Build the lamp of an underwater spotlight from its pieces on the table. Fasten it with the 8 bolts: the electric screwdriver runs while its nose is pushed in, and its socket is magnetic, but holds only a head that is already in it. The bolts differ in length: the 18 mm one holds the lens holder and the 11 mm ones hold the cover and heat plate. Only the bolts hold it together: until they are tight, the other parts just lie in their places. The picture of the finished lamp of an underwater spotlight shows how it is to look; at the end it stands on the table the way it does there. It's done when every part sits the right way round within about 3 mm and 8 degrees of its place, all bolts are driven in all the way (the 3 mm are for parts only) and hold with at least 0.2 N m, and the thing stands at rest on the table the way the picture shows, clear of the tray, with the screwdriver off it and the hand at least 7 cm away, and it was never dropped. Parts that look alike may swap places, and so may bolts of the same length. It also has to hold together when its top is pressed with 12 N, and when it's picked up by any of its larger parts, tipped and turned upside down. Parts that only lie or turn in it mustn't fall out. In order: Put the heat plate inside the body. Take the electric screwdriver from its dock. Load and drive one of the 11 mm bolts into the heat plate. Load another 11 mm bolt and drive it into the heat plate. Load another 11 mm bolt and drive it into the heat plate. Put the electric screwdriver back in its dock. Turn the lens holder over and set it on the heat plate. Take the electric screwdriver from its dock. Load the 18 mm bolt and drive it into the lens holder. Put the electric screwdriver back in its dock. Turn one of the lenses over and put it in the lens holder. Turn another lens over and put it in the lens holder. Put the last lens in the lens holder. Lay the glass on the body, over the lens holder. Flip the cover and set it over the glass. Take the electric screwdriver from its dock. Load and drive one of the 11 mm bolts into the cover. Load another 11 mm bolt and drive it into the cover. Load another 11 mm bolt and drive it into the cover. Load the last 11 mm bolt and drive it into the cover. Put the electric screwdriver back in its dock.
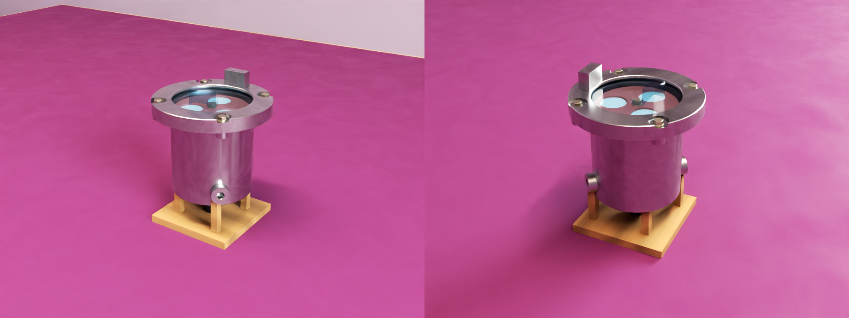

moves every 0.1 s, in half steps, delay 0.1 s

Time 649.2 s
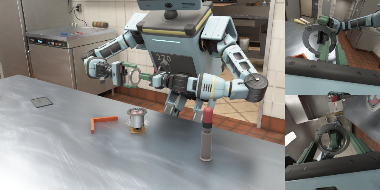C520 R489602588581500441500600500090e418604693 L494602595419499558558501581012e615607551

hold
L500500500500500500489
hold
hold
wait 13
R500500500500502500514
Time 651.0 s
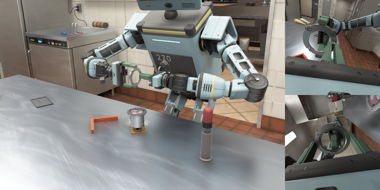C520 R489602588581500441500600500090e418604693 L494602595419499558558501581007e615607551

R500500500500502500512
hold
hold
R496500501
R492500503
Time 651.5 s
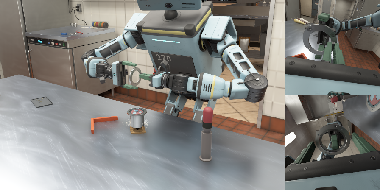C520 R489602588581500441500600500102e418604693 L494603595419500559559501581007e615607551

R485500510
R475498518500498502500
R466498526497498509500 L500500500500500498500
R460500531493500519500 L498502498499500496500
R459500533487498532500 L497504494498500488500
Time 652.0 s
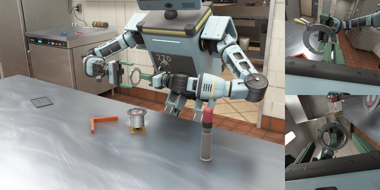C520 R483602592581502441497600499102e417602698 L494603595419500558558501581007e615606550

R461498535481494548500 L494510489496500474500
R463498536477490558500 L492516485492498461500
R465500536477486560500 L491520479491496453500e471402460
R465500536479484560500 L492520475490494449500e467414471
R461500536479480562500 L490524473490492447500
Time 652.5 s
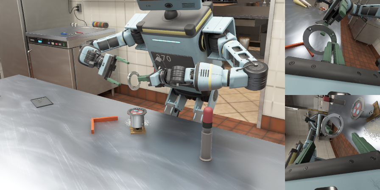C520 R473602602578528444455587480102e413590707 L492606592422525557556489582007e610589542

R459498537480474564500 L490524473487488445500
R457498537481470562500 L492524473485486444500
R458498539483466559500 L493520471485484446500
R458498541485462559500 L495520470484480448500
R458496541487460559500e497468505 L498520472482480448500
